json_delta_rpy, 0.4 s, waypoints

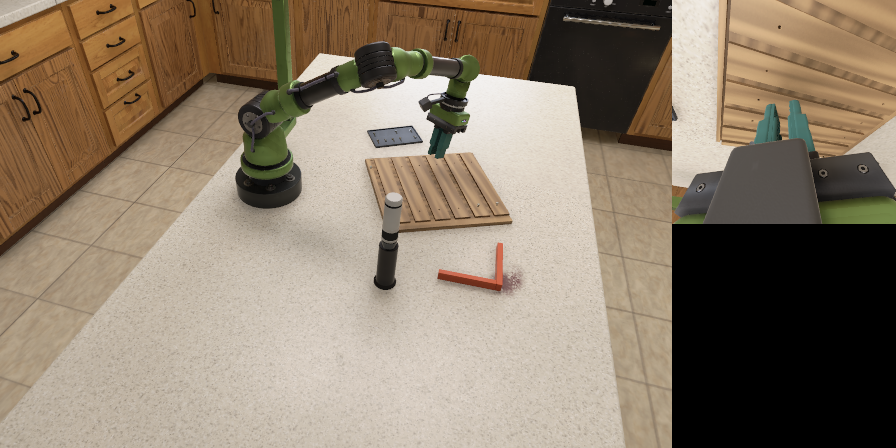R 401 196 75, -13 -18 -97, 81 -58 0, 14. Camera 465 -930 772, -22 72 -66, 95 30 1

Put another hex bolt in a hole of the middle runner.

{"arm": {"position": {"x": -46.7, "y": 53.0, "z": -2.4}, "rotation": {"roll": -12.6, "pitch": 9.0, "yaw": 19.7}}}
